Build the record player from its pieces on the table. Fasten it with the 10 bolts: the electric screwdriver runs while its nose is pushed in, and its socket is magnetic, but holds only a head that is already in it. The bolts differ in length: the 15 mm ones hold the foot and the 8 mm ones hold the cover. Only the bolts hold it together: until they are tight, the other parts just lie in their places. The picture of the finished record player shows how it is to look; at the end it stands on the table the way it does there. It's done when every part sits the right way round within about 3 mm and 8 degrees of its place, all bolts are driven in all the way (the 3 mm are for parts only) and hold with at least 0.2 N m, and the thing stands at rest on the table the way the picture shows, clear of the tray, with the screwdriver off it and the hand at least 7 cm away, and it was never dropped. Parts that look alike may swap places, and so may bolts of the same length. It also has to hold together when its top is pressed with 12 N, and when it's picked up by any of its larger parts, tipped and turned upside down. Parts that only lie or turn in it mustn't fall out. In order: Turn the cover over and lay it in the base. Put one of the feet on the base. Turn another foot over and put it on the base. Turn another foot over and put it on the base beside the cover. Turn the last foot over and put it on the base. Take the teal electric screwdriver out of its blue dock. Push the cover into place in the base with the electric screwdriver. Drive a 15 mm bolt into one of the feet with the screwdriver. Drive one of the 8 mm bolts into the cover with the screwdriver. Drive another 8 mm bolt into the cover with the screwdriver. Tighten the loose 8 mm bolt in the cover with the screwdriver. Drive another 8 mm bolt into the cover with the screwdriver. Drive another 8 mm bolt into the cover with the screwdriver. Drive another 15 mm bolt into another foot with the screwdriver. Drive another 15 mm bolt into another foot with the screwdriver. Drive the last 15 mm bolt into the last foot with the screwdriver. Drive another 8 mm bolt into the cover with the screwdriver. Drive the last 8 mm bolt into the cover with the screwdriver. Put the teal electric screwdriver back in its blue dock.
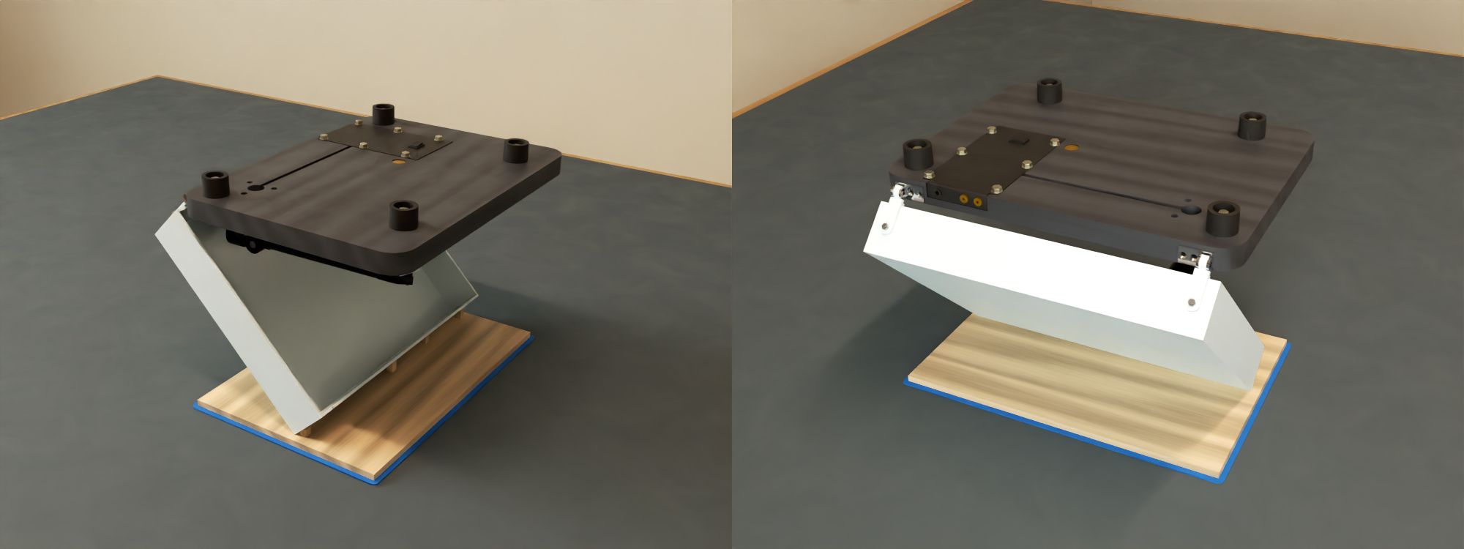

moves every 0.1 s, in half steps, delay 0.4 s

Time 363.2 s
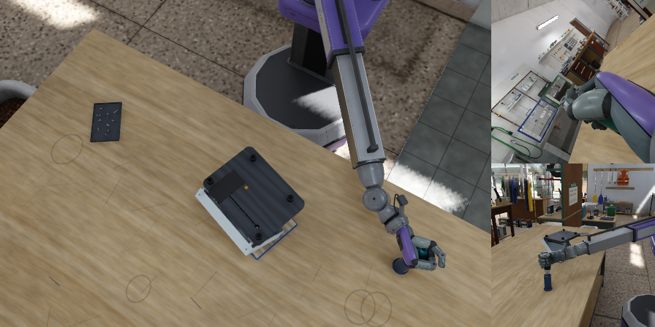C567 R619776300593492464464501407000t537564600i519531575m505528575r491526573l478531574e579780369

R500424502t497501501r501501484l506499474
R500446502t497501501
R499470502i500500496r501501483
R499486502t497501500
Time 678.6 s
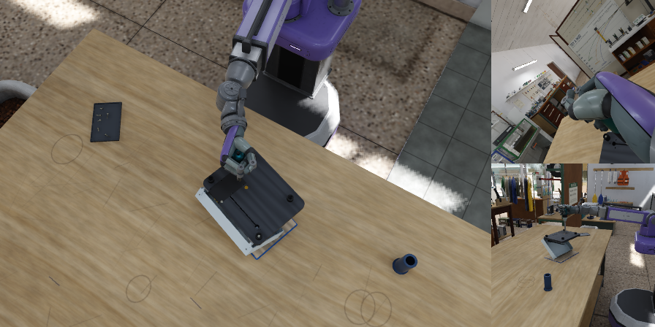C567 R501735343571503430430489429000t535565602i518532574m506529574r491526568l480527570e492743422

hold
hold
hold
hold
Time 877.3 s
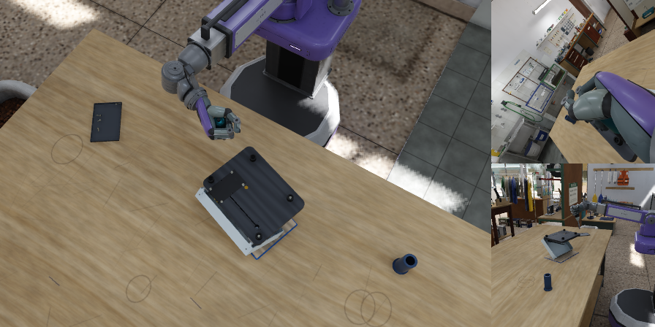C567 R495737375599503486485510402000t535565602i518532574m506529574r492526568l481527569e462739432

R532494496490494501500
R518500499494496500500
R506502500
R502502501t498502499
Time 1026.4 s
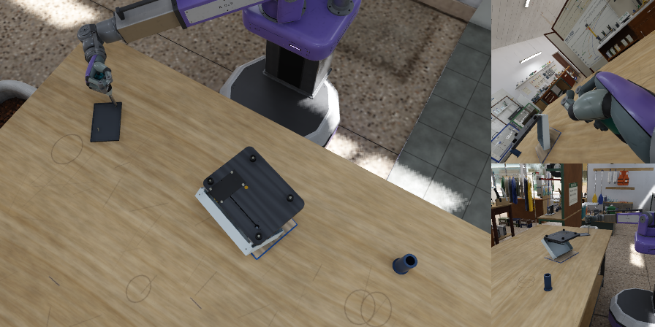C567 R394779433585503447448491415000t535564602i518532574m506529574r492526568l481527569e390779489

hold
hold
hold
hold
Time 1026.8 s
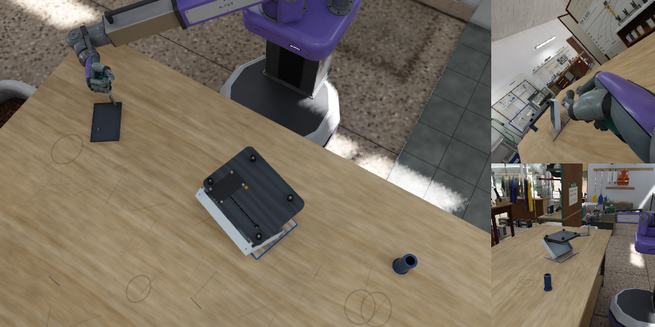C567 R395779436594503465465491407000t535564602i518532574m506529574r492526568l481527569e382779485

hold
hold
hold
hold
Rr499500496
hold
hold
Rr500500496
hold
hold
hold
hold
hold
Rr500500496
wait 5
Rr501500496
R500500500500500500500
R500504500
R500508500
R500508500r500500496
R500506500
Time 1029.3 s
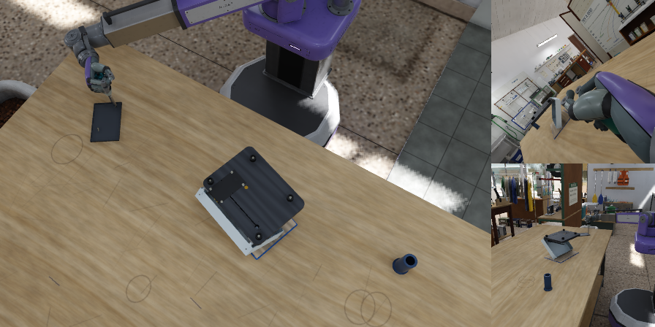C567 R395779436594503466466491406000t535564602i518532574m506529574r492526568l481527569e382779485

R502504500
R502500500502504501500r499500496
R499500496502512501500
R494498493500522500500
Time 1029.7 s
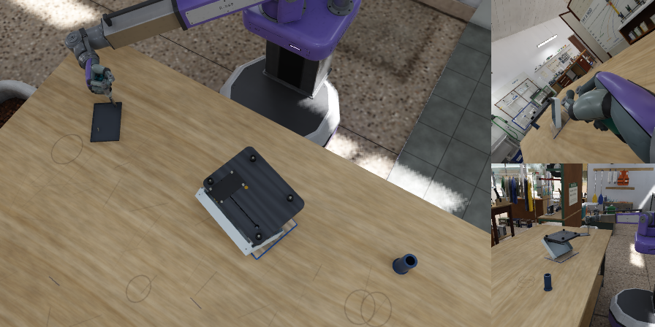C567 R395781435594503466466491406000t535564602i518532574m506529574r492526568l481527569e381780484

R491498490500532500500
R491500490500538500500
R493500487500538502500
R493500487500538500500
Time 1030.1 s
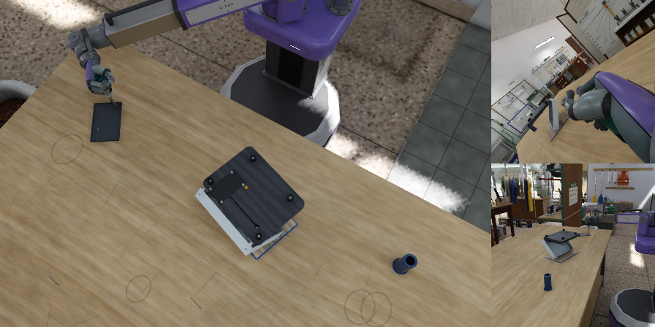C567 R395781435592503461462491408000t535564602i518532574m506529574r492526568l481528569e383781485

R493500487500540500500
R491498490500540500500
R489498490500540500500
R487498491500540500500
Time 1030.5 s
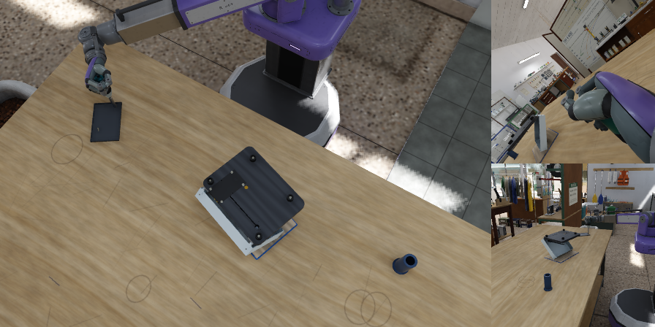C567 R392781432580504441441491420000t535564602i518532574m506529574r491526568l481528569e391781489

R487498491500538500500
R488498493500538500500
R488498495500540500500r500500496
R489498497500540500500
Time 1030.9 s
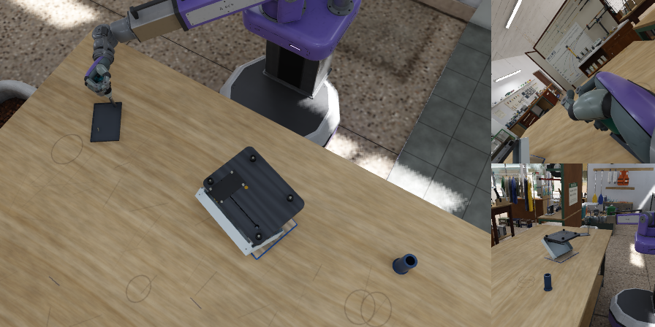C567 R389781429562504421422491438000t535564602i518532574m506529574r491526568l481527569e402780491

R489498497500540498500
R487498497500538498500
R487498499500538500500
R487498499500540500500
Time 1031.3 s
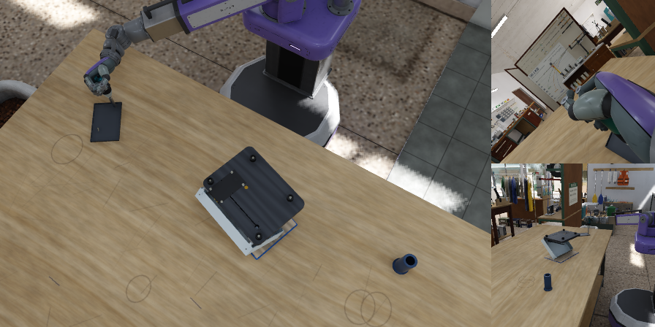C567 R385781427539504408409491461000t535564602i518532574m506529574r491526568l481527569e413780491

R487498499500540500500
R488498501500534500500
R490498501502526500500
R494498500502516500500
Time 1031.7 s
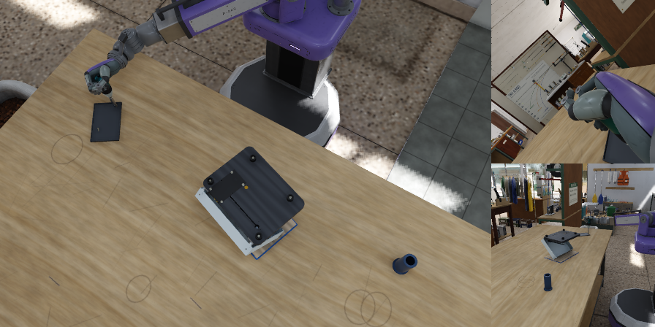C567 R381781427515503401402491485000t535564602i518532574m506529574r492526568l481527569e423780488

R500496498
R500492500500502500500
R500490502
R500490502
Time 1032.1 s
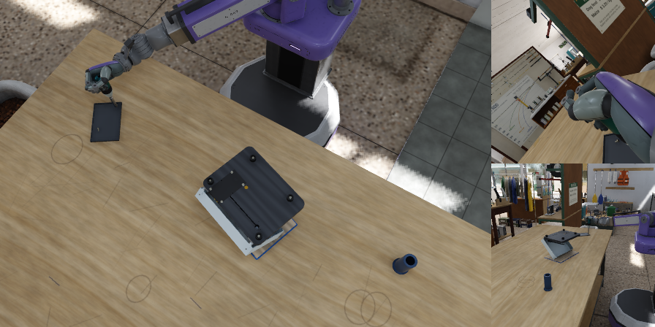C567 R378781427494504400401491506000t535564602i518532574m506529574r492526568l481527569e431779484

R502490501
R504490499500494500500
R506490499500486500500
R508492500502478500500
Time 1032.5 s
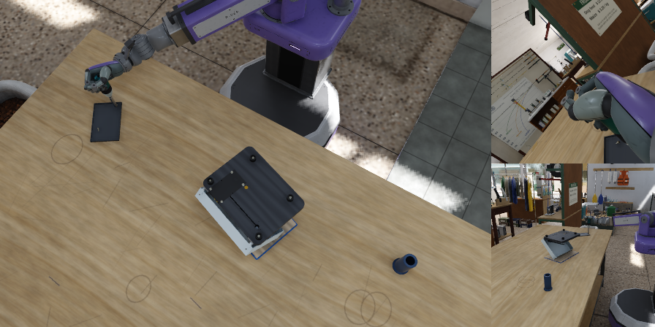C567 R378780427492503400401491508000t535564602i518532574m506529574r492526568l481527569e432779483

R513494501502470500500
R516496500502464500500r501500496
R517498502502462500500
R517498502502464501500
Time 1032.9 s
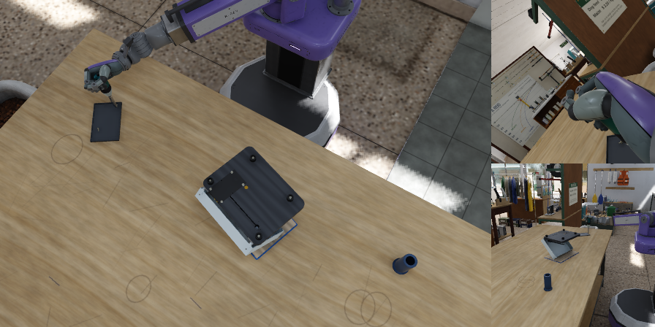C567 R379779426498503400400491502000t535564602i518532574m506529574r492526568l481527569e431778484

R516498504500466502500r500500496
R512496505500472500500
R507496504502480500500
R505496503502488500500
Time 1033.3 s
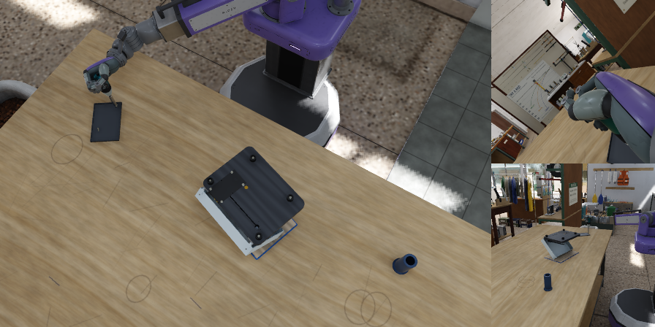C567 R383778426521503402403491479000t535564602i518532574m506529574r492526568l481527569e424777488

Rr499500496
R502498501500498502500
hold
R500498500
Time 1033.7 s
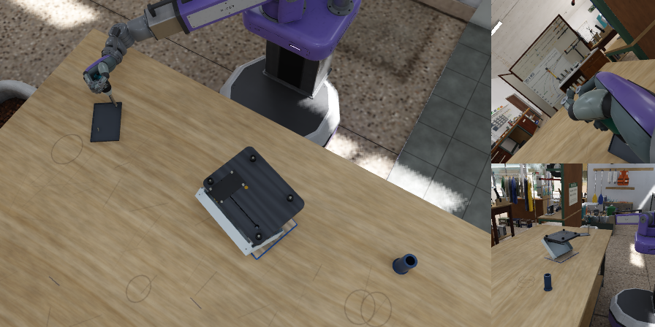C567 R385778427537503407408492463000t535564602i518532574m506529574r492526568l481527569e417777490

hold
Rr500500496
hold
hold
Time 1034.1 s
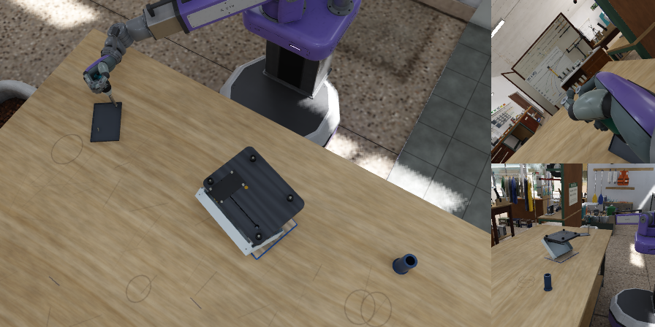C567 R386778427538503408408491461000t535564602i518532574m506529574r491526568l481527569e416777490

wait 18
R502498501
R502504501r501500496
R502510501
R500512502
R500510500r500500496
R502506500
R502502500
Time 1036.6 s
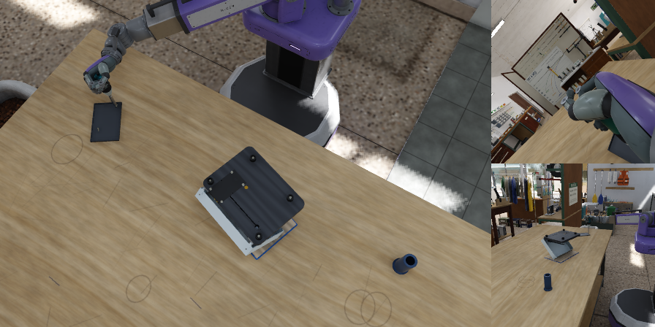C567 R386779427538503408408491461000t535564602i518532574m506529574r492526568l481527569e416778490

R500500500502506500500
R494500500500514500500r499500496
R489500499500524500500
R487500497500532500500
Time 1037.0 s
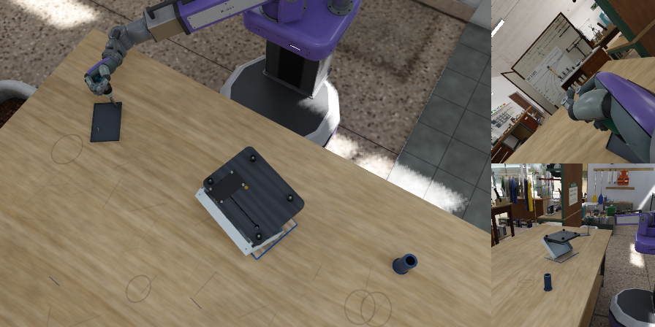C567 R386781427538503408408491461000t535564602i518532574m506529574r492526568l481527569e415780490

R487500497500536500500
R487500499500536500500l501500484
R485500500500536500500
R486500502500536500500
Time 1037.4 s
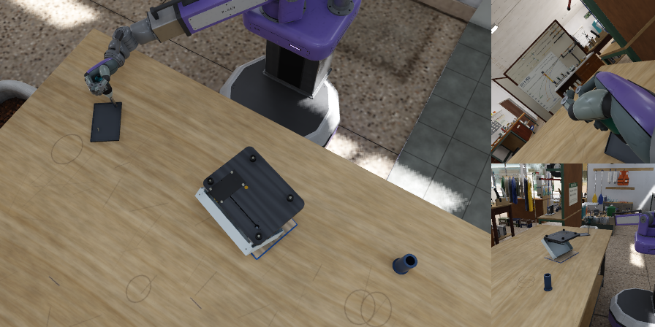C567 R384781427528503404404491472000t535564602i518532574m506529574r492526568l481528569e418780490

R490500501500528500500
R495500503500520498500
R501500504
R506498507500506500500l502500484
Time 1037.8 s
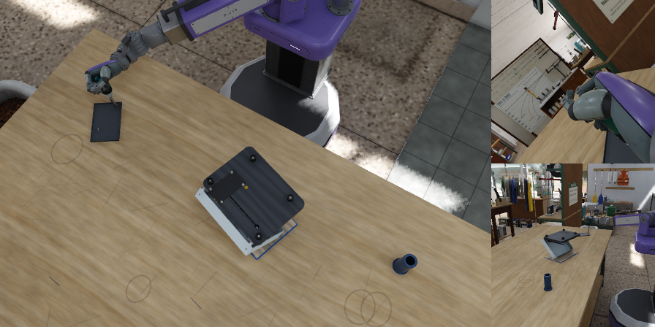C567 R380781426504503400401491496000t535564602i518532574m506529574r491526568l481527569e427780486

R506498509
R507498511t498502499
R507498511r500501497
R506498509
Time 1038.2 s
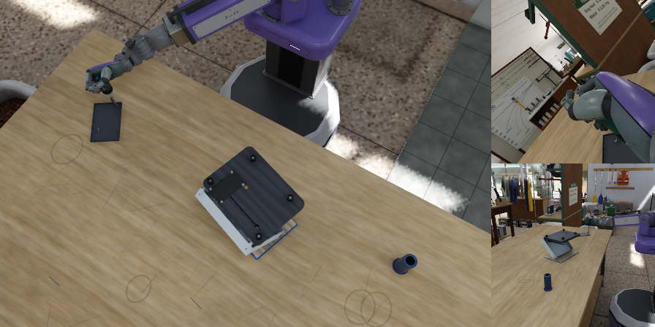C567 R379781427493504400401491507000t535564602i518532574m506529574r491526568l481527569e432779484

R505496505
R503496503
R502492501
R500490500t498502499r500500496
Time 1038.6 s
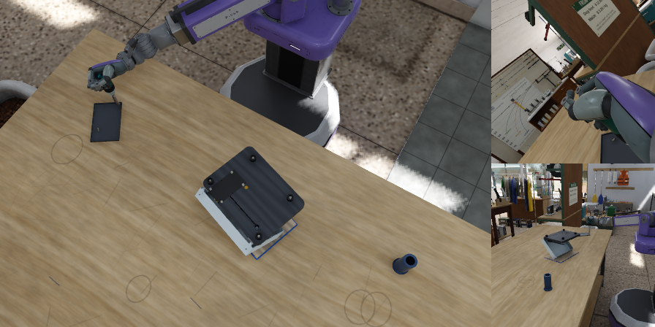C567 R380781429491503400401491508000t535565602i518532574m506529574r492526568l481528569e434779485

R500490498
R497494495503498497500t499501499
R488498485508496492500
R479502474515496486500
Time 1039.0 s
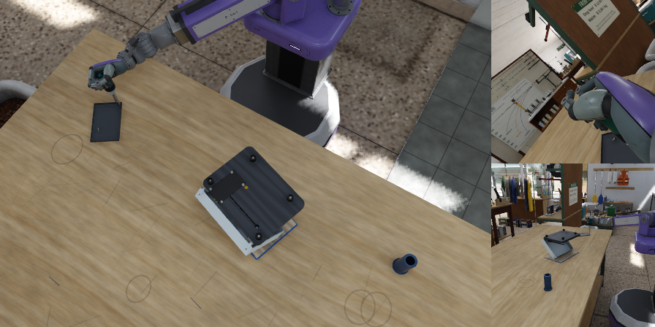C567 R380780429491503400401491508000t535565602i518532574m506529574r492526568l481528569e435779485

R471510466521494478500
R467518461526492473500
R465522459530492472500
R467524461530492472500
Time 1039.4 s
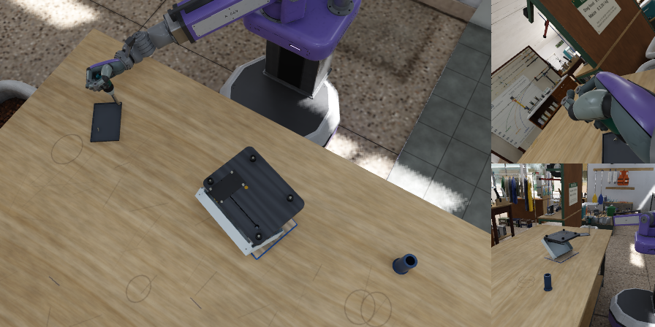C567 R379780427493506400400494506000t535565602i518532574m506529574r492526568l481528569e433777485

R470528464532492471500r500499497
R471532466532492471500
R473536466532492471500
R477538467532492471500t499501500
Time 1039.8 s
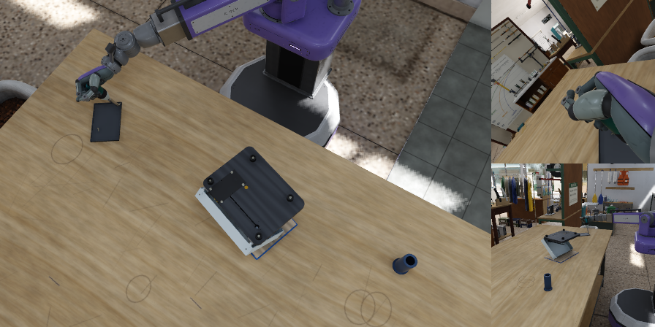C567 R372785419501523403401512501000t535565602i518532574m506529574r492526568l481528569e424771478

R479542466532492471500
R482544470530492472500
R484548471529492470500t499501500r499500497l501500484
R487550472531492469500
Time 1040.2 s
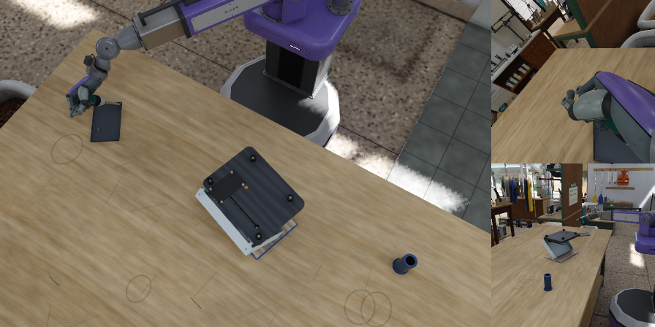C567 R367793412514540409405531500000t535565602i518532574m506529574r492526568l481528569e412765470

R489552474532490471500
R492552475530490474500
R496548483527492475500r500501497
R499540488523494478500
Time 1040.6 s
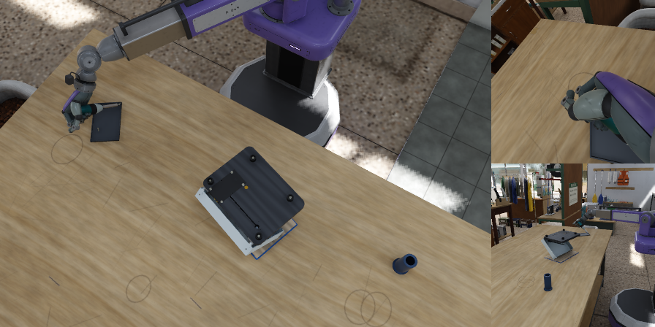C567 R364803406528552419414550503000t535564602i518532574m506529574r491526568l480527569e400763460

R502526493517494485500l502500483
R501514496511496493500
Rr500500496
hold
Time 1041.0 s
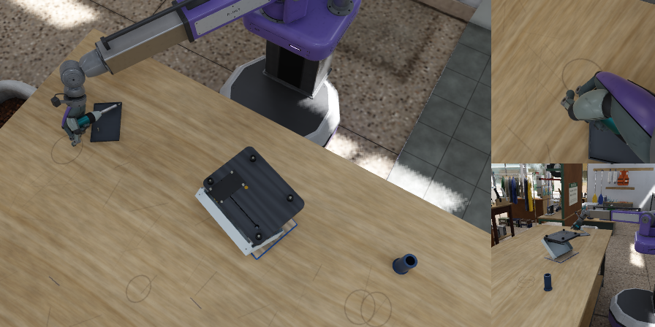C567 R363814402543559432424564508000t535564603i518532574m506529574r491526568l480527569e388766449

R502496501502500500500
hold
hold
hold
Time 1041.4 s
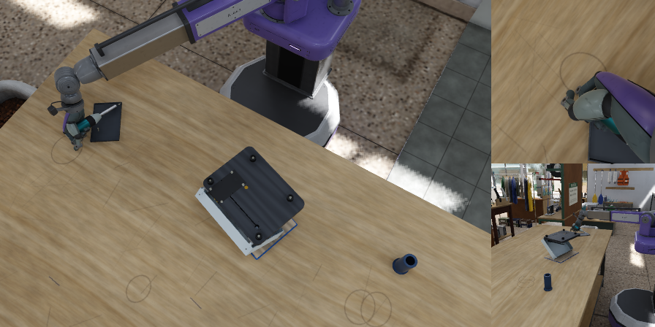C567 R363818401547561436427568511000t535564603i518532574m506529574r491526568l481528569e384767445

Rr501500497l502500483
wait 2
Rt499501499
hold
Rt499502499r499500496
hold
Rt498502499
Rt499501499
hold
Rt499500500
hold
Rt499501500
hold
Rl502499483
Rr500500497
hold
Rt498502499
R504494501500496498500
R512494499496490493500
R522492496492484485500t498502499
R530492494489480480500
R531490494488476478500
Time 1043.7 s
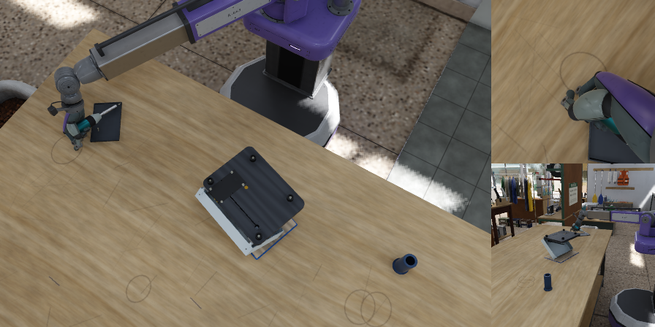C567 R363818401547561436427568511000t535565602i518532574m506529574r492526568l481528569e384767445

R532488496486476479500t498502499
R531488498486476479500
R527488501489478480500
R521490501492484485500
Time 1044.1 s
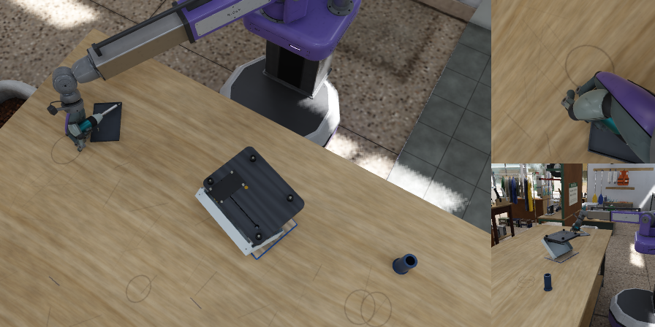C567 R367817400558553438433574500000t535565602i518532574m506529574r492526568l481528569e381769446

R511494503
R506500507500496498500t498503499
R504500507502498500500
R503498505
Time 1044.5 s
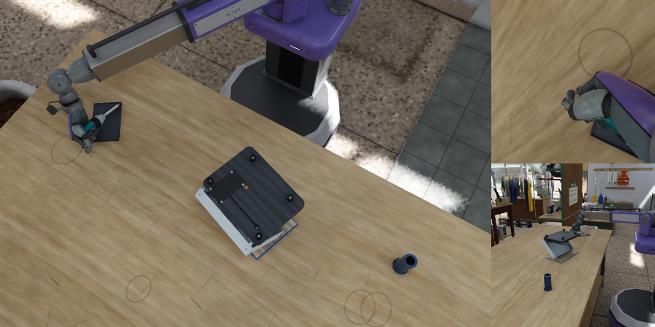C567 R374814399574538444445582483000t535565602i518532574m506529574r492526568l481528569e376771446

R503496505t499501499
R501498506503502505500
R497502505508506515500
R495506503514510521500
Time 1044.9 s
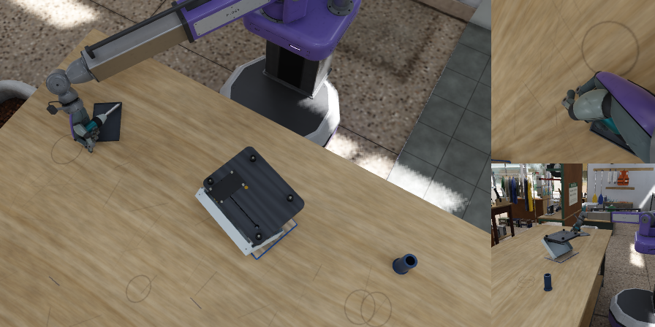C567 R375814400577534446449583479000t534565602i518532574m506529574r492526568l481527569e375773447

R493508504515514527500
R493508504516514529500
R492508502516514529500l501499483
R492508502517514527500
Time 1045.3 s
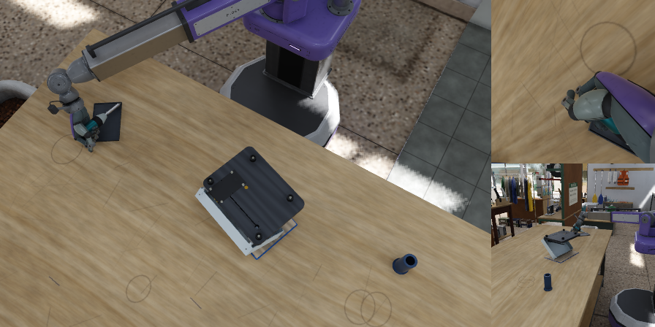C567 R375815401575538446445582481000t535565602i518532574m506529574r492526568l481528569e377772447

R493508504518514529500
R495504503511510520500
R504496501500502500500
R509490502489494482500
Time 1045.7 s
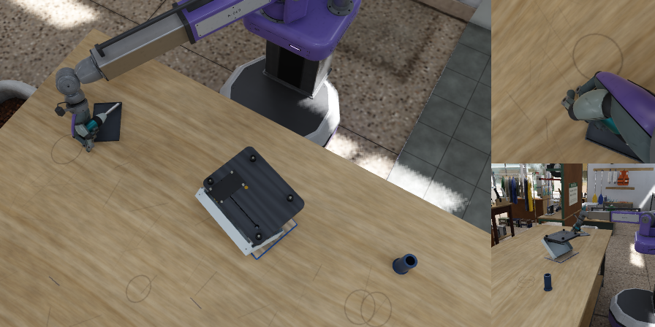C567 R373818401562556445430572494000t535565602i518532574m506529574r492526568l481527569e384769445

R513486501485490473500t499501500l502500482
R509488502491492482500
R500498502502502501500
R493504504511510520500t500501500
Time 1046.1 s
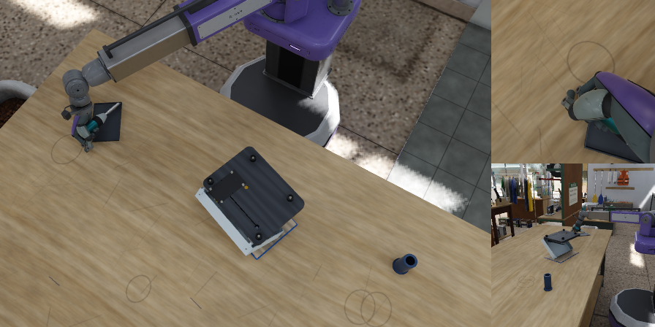C567 R371819401553565446423564502000t535565602i518532574m506529574r492526568l481527569e389768443

R491506504515514527500
R495502503509510520500t499501499
R504496501500500500500
R511490501491492482500
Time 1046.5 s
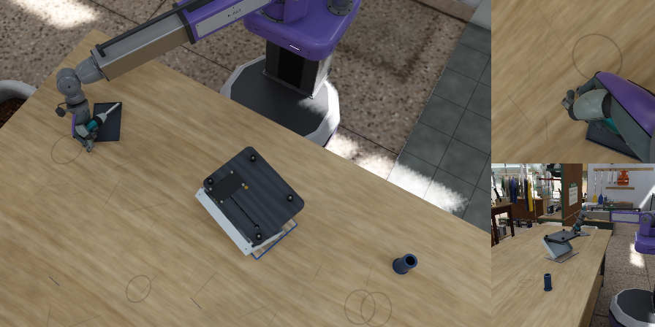C567 R373818401562556445430572495000t535565602i518532574m506529574r492526568l481527569e385768445

R511488501485490473500
R511486501484488471500
R511486501484488471500
R507488502
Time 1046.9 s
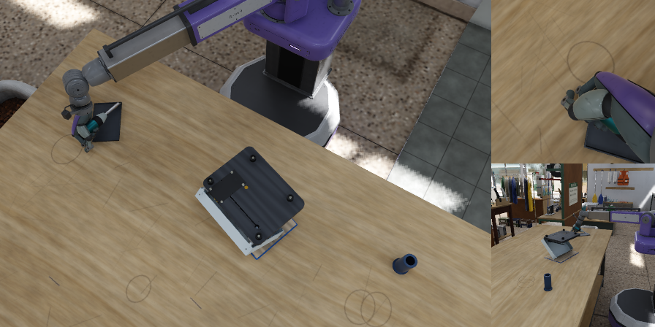C567 R371819401553565446423564502000t535565602i518532574m506529574r492526568l481527569e389767443

R499496504500502502500
R493504504511510520500
R490508502516514529500
R490508502516514531500r499499497
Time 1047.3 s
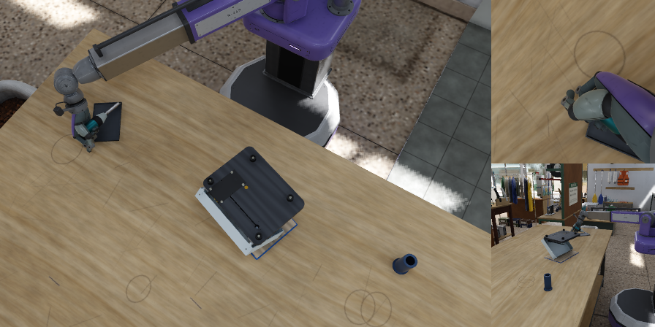C567 R374816401568548445437577489000t535565602i518532574m506529574r492526568l481527569e381770446

R492506502516514531500
R495504503511510520500
R504498501502502500500
R510494499493494481500
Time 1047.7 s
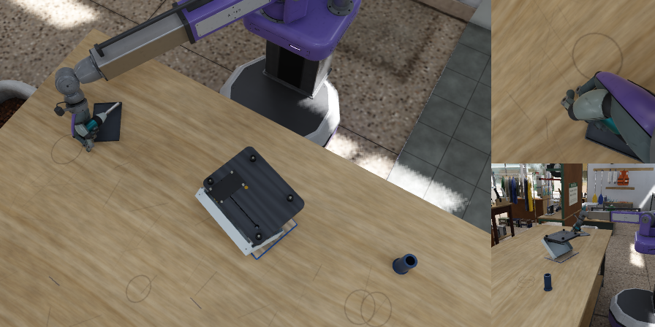C567 R373817401562555445431572494000t535565602i518532574m506529574r492526568l481527569e384769445

R512490499487490472500r500500497
R509490502489492480500
R501498504500502502500
R497502505508508515500
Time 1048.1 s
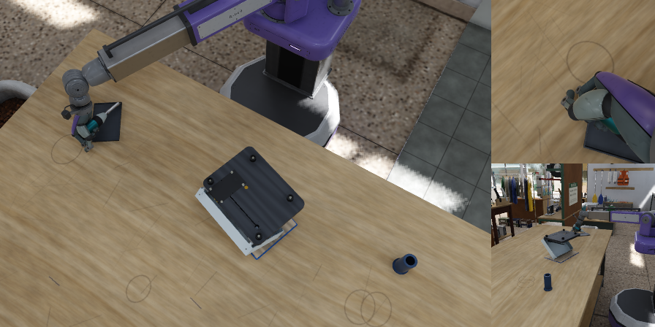C567 R371819401553565446423564503000t535565602i518532574m506529574r491526568l481527569e389768443

R496500501507508513500r500501496
R498494499
R496490493
R495486489
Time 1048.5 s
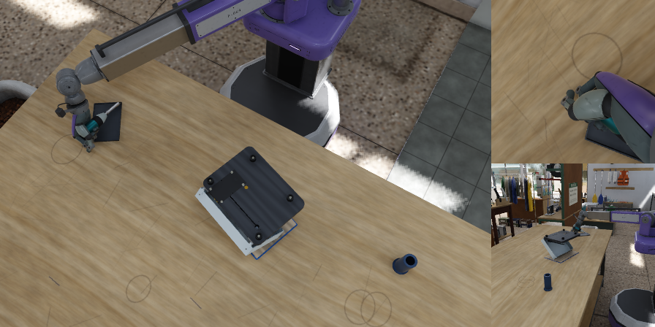C567 R373818401562556445431572495000t535565602i518532574m506529574r491526568l481527569e385769444

R492484485500500502500r500500497
R493482487
R493486489
R497490495
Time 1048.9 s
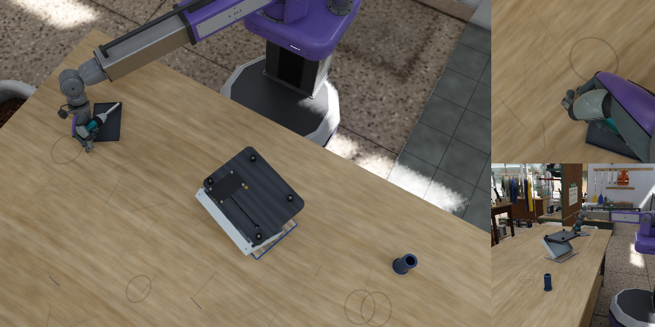C567 R372818400558561445427568499000t535565602i518532574m506529574r492526568l481527569e387768443

R500494498
hold
hold
hold
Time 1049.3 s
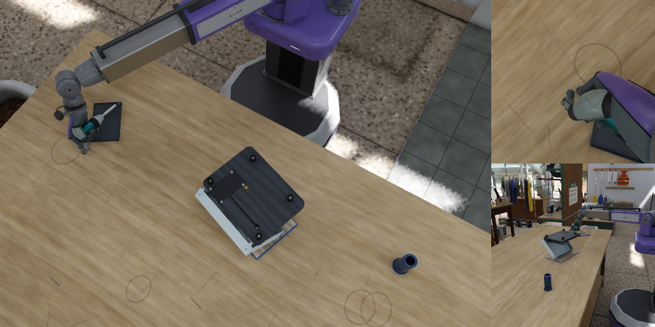C567 R370816398557561445427568499000t535565602i518532574m506529574r492526568l481527569e385766441

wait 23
Rl502500483
hold
R499496502502502500500
R493496506502506500500
R484498510500510500500
R473498517500518500500
R465498524500524500500
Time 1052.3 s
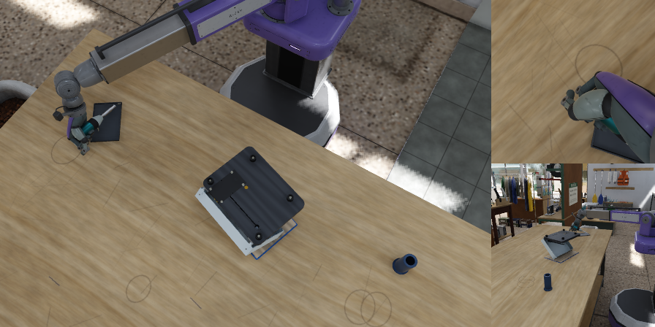C567 R370815397557561445427568499000t535565602i518532574m506529574r492526568l481528569e385765440

R460498529502530501500
R460500531502530501500
R468500527500526502500
R477500522500520500500l501499483
